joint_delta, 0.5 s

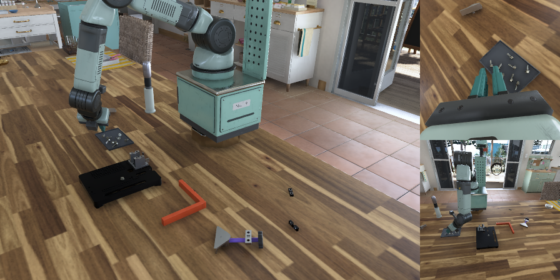R joints 2 59 -3 106 -52 48 -10, 384 -196 69, -30 -60 -74, -82 56 -12, 16. Camera 705 935 613, -51 -71 -47, -81 58 1

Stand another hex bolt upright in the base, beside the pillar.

R506523485503481471516500
